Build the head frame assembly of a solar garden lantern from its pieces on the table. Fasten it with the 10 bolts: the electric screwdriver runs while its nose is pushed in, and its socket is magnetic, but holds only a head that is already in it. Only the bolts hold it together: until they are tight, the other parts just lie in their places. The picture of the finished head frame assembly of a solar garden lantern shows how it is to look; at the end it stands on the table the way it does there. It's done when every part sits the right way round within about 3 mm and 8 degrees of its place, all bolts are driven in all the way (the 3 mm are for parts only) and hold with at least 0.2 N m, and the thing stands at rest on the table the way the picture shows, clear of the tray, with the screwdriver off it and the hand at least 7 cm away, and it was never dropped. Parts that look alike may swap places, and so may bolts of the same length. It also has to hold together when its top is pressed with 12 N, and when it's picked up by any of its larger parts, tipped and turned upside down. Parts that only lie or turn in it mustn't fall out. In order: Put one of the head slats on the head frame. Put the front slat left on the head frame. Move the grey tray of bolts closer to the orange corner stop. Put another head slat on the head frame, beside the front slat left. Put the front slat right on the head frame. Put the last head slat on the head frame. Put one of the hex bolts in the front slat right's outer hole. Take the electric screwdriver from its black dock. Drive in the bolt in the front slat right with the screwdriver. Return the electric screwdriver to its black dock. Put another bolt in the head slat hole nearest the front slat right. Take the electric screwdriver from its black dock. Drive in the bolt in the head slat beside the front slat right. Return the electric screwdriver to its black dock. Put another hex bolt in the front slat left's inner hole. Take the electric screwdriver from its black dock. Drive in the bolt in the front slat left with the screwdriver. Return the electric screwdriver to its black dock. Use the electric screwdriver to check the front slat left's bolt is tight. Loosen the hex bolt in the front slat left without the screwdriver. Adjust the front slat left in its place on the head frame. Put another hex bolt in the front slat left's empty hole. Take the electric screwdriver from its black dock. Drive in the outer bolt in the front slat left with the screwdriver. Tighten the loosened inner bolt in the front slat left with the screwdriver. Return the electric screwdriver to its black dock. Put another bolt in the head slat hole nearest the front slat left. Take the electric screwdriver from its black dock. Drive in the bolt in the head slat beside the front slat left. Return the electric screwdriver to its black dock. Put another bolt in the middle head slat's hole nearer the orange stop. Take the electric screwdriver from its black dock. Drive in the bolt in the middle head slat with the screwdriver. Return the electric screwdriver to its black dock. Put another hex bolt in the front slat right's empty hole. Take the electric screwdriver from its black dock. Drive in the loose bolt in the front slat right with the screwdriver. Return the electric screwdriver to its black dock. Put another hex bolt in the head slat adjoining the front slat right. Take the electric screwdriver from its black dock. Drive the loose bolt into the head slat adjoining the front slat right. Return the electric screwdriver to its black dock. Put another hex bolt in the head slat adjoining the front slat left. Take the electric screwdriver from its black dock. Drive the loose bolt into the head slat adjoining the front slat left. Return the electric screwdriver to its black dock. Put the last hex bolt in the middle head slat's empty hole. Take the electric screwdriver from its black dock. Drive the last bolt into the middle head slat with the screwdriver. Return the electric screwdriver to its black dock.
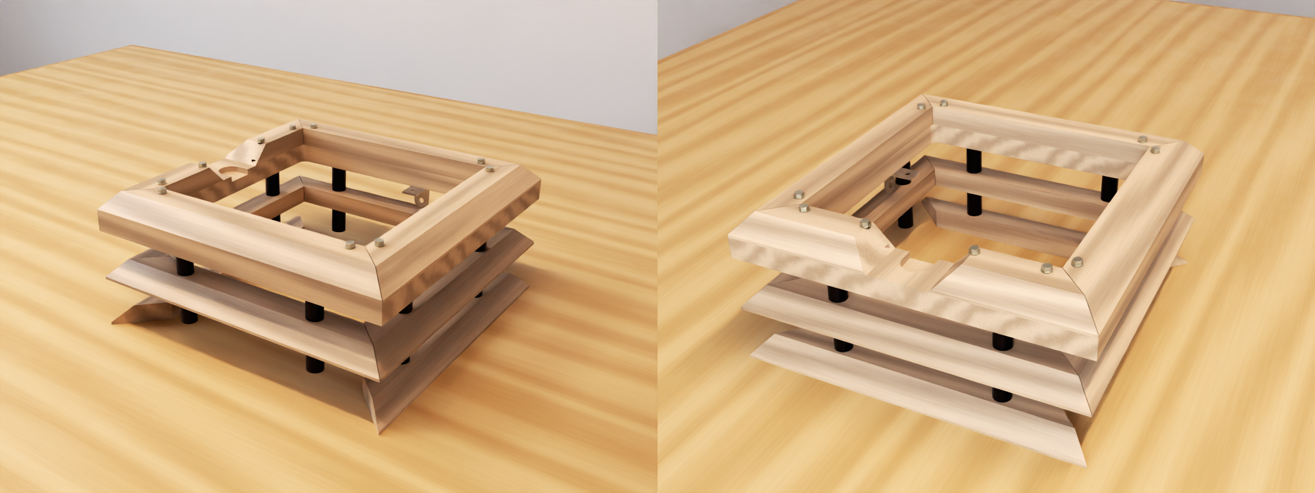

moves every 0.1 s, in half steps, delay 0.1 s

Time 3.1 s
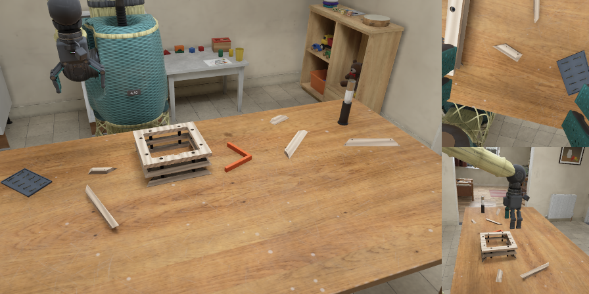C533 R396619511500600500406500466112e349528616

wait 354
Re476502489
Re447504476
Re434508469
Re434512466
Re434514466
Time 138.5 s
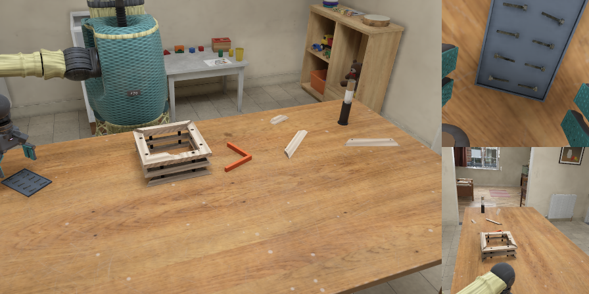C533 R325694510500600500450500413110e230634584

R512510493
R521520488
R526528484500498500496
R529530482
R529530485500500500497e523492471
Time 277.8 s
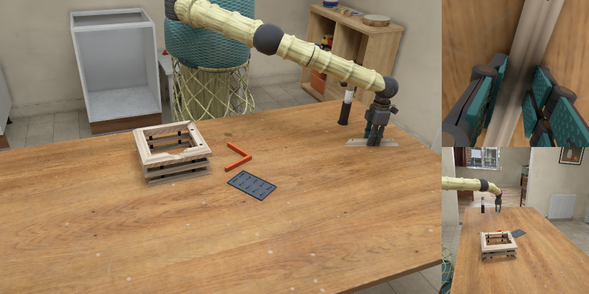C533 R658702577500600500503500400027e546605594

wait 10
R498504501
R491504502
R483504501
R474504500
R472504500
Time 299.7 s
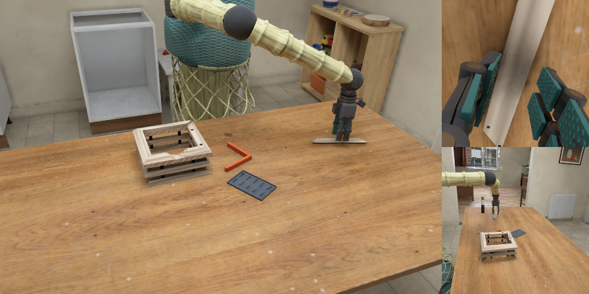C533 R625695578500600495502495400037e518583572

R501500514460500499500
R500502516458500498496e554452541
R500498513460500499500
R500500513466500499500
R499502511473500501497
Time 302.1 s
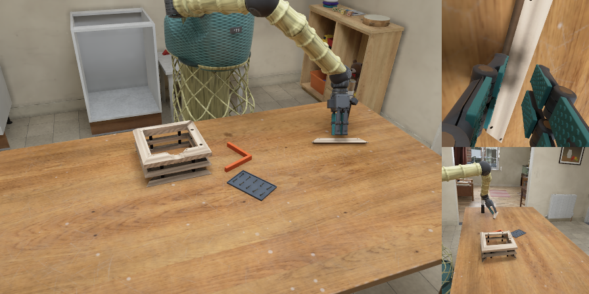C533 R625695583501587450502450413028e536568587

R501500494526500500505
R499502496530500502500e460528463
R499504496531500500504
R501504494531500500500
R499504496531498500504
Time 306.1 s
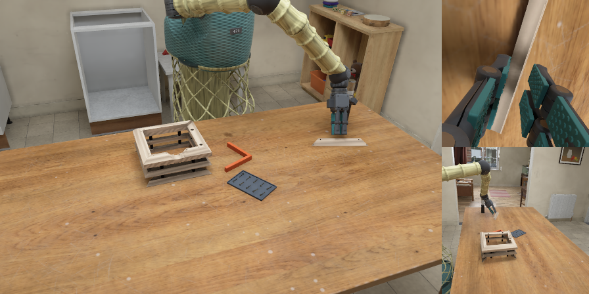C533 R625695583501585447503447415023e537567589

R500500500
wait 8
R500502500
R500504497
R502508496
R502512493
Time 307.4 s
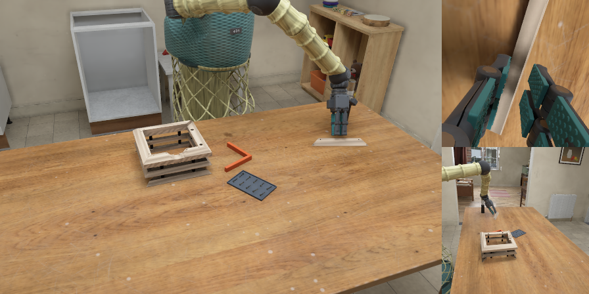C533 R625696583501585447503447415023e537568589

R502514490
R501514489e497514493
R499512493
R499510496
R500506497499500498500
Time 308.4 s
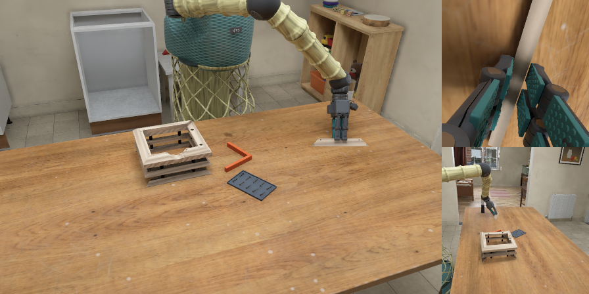C533 R625700580501585447503447415015e538571588

R501498494
hold
hold
hold
hold
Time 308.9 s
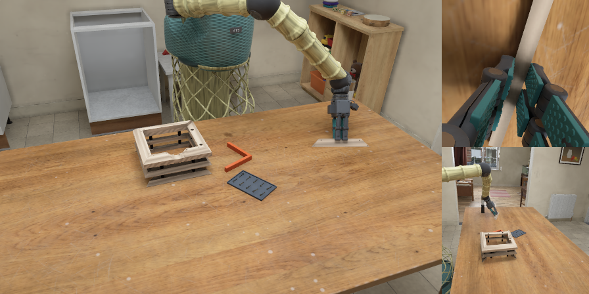C533 R626700579501585447503447415015e537571588

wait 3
R500496500504500499500
R500494500507500499500
R499490498516500500500
R498488501524500501500
R500488497534500501500e450520458
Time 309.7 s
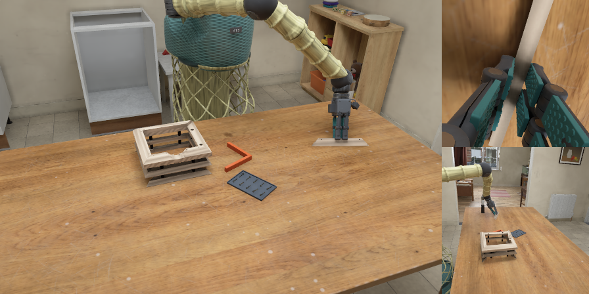C533 R625698579501589454503454411015e535571586

R499490496540500501500
R498492491547500501500
R499494493552500501500e439562454
R500496490552500501500
R500498490552500501500
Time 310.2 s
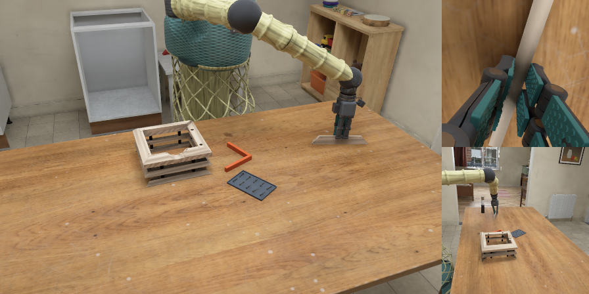C533 R625696578500600493503493400015e521580575

R500498490552500501500e465586479
R501500492554500500500
R500502490552500501500
R502502490551500503500
R502508496548500502500
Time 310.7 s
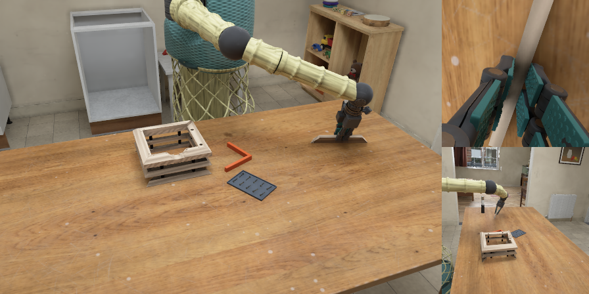C533 R625695575499592540503540408015e514601570

R502508496542500502500
R499510496534500501500
R499510496530500502500
R502510499524500501500
R500512500518500501500e527536530
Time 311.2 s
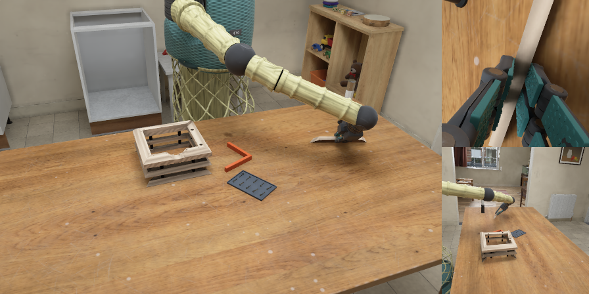C533 R626698573498573569502569427015e519618575

R500508500511500501500
R500506503506500501500
R500504503503500500500
R500504503500500500515
hold
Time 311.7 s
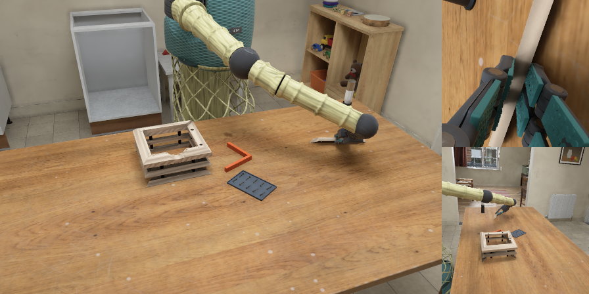C533 R626699573498567575502575433015e524623580

R499500506496500501509
R499494506493500501500
R499494506489500499500
R499498506482500499505
R499498506473500499513
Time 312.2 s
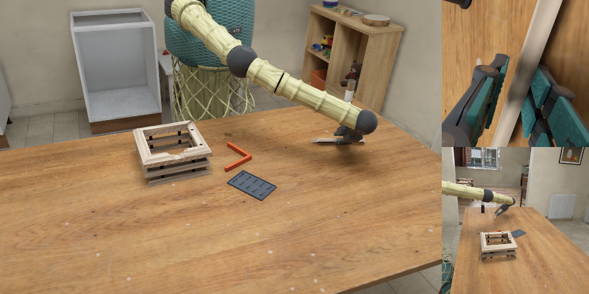C533 R625699574498572570502570428025e521621578

R501498507465500498500e470452473
R499500506460500499500
R499504506460500499503
R499508506463500499505
R500506503466500499500
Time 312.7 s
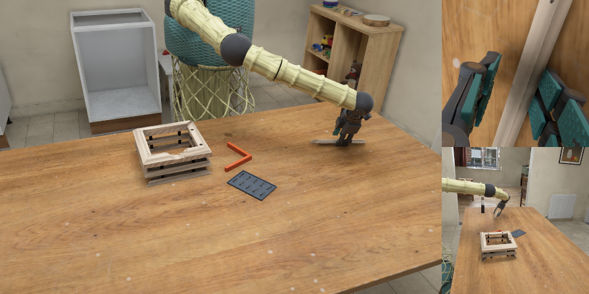C533 R625700576498590543503543410044e515608572

R500504503470500498500
R500504503473500499500e503462497
R500506503473500499500
R498504501474500500500
R502498499477500500504
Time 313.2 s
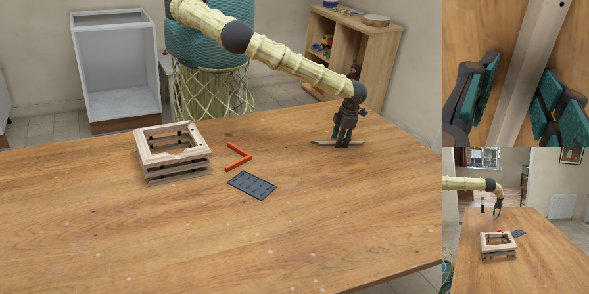C533 R625702576500599517503517401044e516597571

R500500500480500501500e509476505
R499500498483500498497
R500502497486500499500
hold
R503498500496500501500
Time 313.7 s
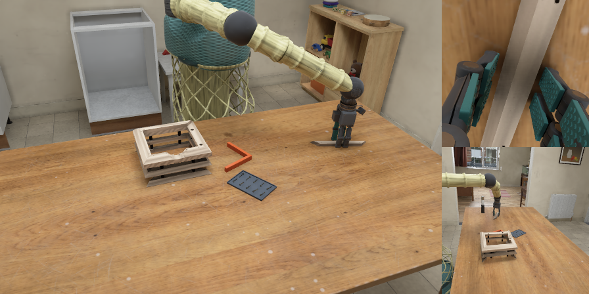C533 R625702576500600501503501400045e518589572

R500498500
hold
hold
hold
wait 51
R500500500502500499503
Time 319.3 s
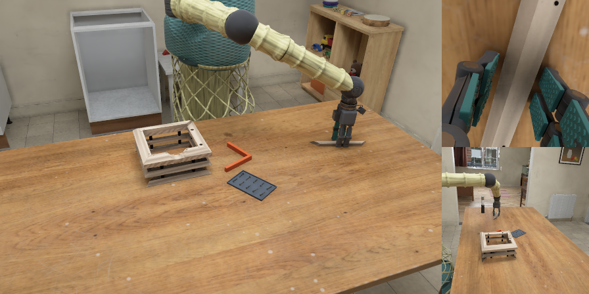C533 R625702576500600500503500400045e519588573

R503498500501500494500
R506498501500500490492
R508496501500500484500
R510496502501500482495
R510496502501500482500
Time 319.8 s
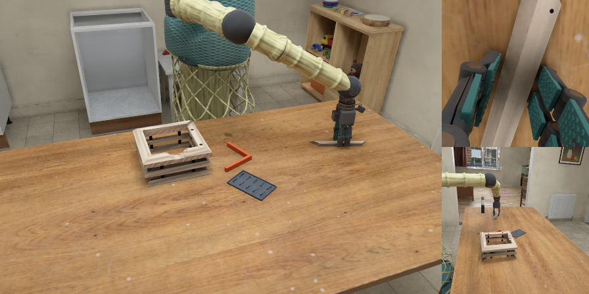C533 R627701576508600500503500400038e516588571

R511496501501500479497
R511498501502500480500
R508498501502500483500e474510487
R504500502500500490500
R503504500499500496500
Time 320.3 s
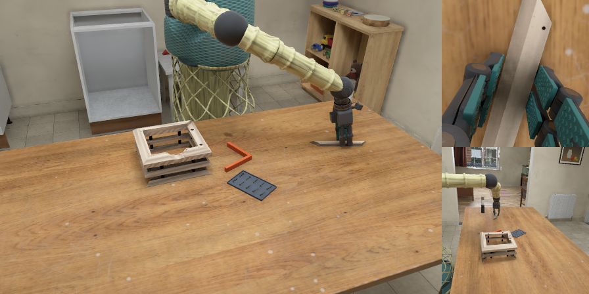C533 R629701576524597501503500400036e510588568

R503504500
R501508504
hold
hold
R500502500
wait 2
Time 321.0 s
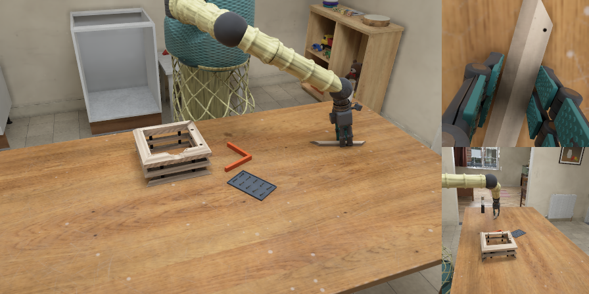C533 R630702577525597501503500400036e509589568

hold
R500502500500500500494
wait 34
R500496500
R500488500
R493472498500502500500
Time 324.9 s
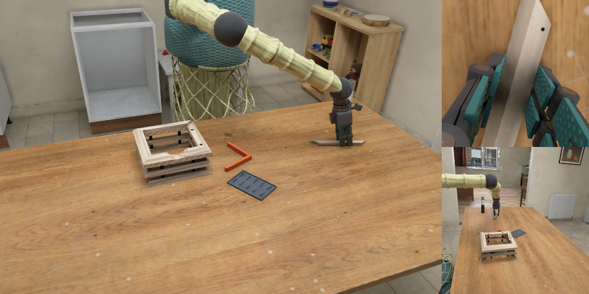C533 R630701577525597501503500400032e509589568

R482462494500504500500
R465464492500508500500e466470486
R448476490501514502500
R432484486501518502500
R420482480501520502500e435462480
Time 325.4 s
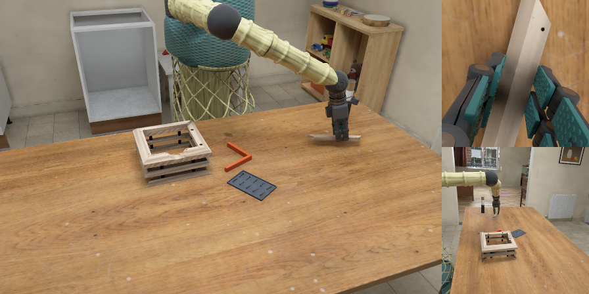C533 R623694575525597499496500400032e503582565

R410482478501522504500
R406482476501524504500e426464482
R406480479503526503500
R404480480503526503500e420464487
R403478478501524504500
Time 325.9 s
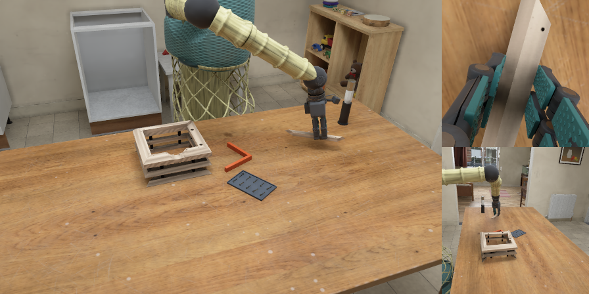C533 R599689570523597495475501403032e484571560

R402478481501524504500e421466495
R404480483500526503500
R404482483500526503500e418474497
R404484480500524503500
R406484479501524502500e416480504
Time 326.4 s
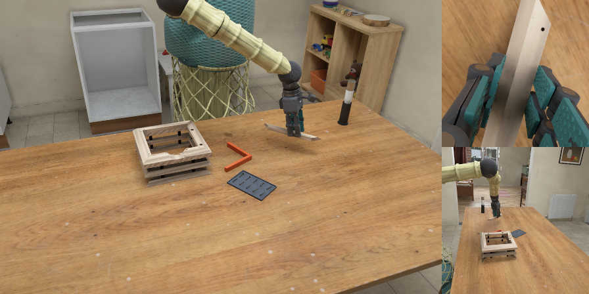C533 R573684565520598490453500411032e462562559

R407482480501526502500e414482508
R407478480500526503500
R407478480500524503500e413484514
R405480481498524501500
R404482483498526501500e407492519
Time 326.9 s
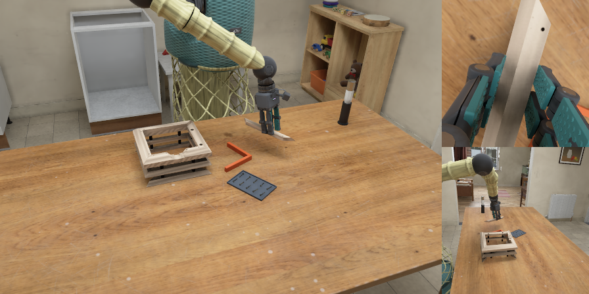C533 R548679559516598486435500424032e438557561

R405482481498526501500
R406482479498524501500
R406482479498524501500e403502530
R406480479500526500500
R407480477499526498500
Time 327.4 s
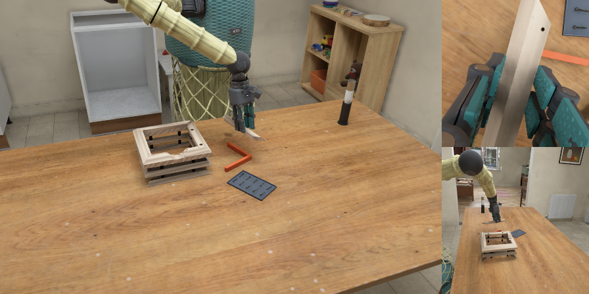C533 R522674554513597481419500441032e412555568

R415480481497522500500
R423482485497520500500e421512536
R435484486498518501500
R445488486498516501500
R459494487498512501500
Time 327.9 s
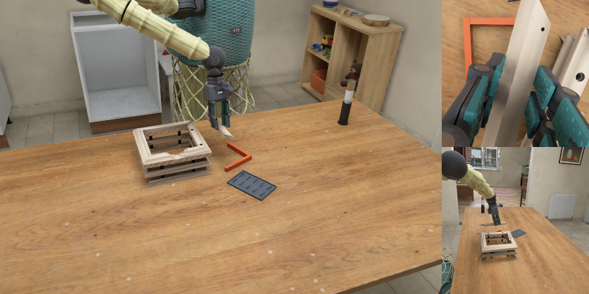C533 R500669550511597477409500459032e388558578

R470500491498508501500e470516517
R483506495498506501500
R494508499
hold
R503502500
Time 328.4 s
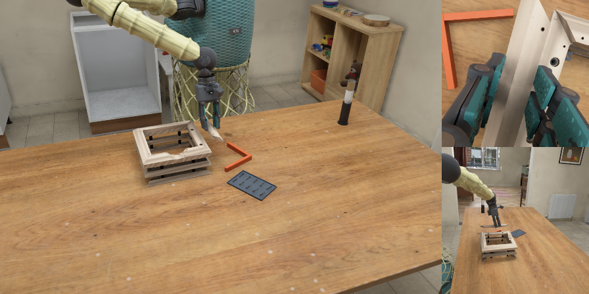C533 R493670548509597476406500466032e382561582

hold
hold
hold
hold
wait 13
R497498500
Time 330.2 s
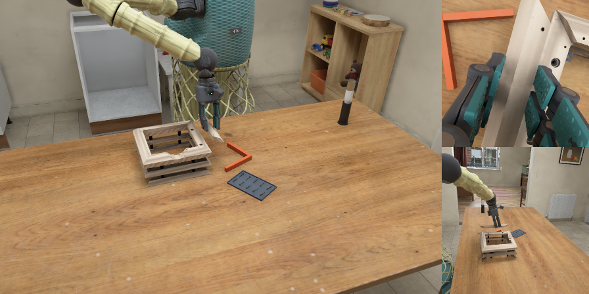C533 R493670547509597476406500466032e382561581

R490500498
R479500494
R467502488
R462504485
R463506486
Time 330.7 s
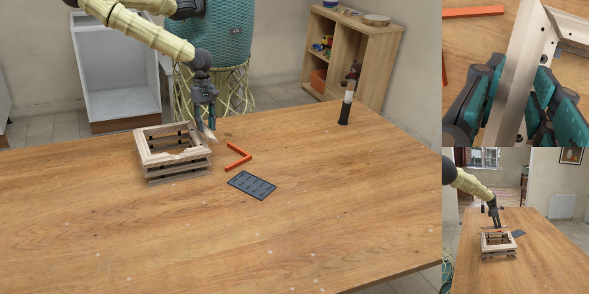C533 R487671545509597476406500466032e378562584

R474508490
R489510496500500500500
R497508500
hold
hold
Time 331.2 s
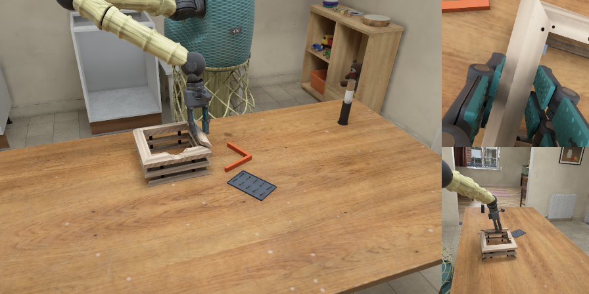C533 R483673544509597476406500466032e373565587

hold
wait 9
R501500502
R501504502
R501506502
R503508500
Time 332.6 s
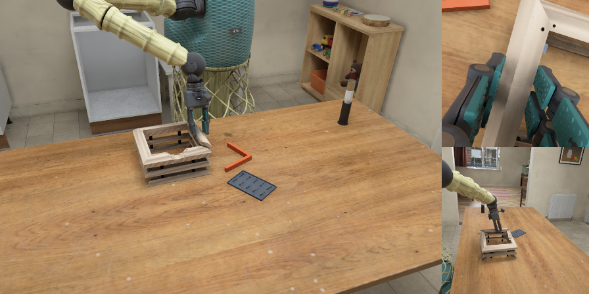C533 R483674544509597476406500466032e373565587

R503510500
R501510502
R498508501
R500506500
R501506502
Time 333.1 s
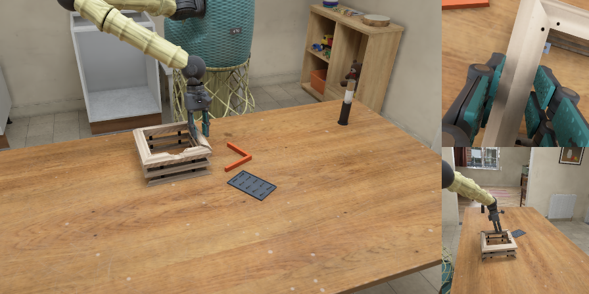C533 R483676544509597476406500466032e374565586

R504506502
R501504502
R501504502
R501504502
R501498502
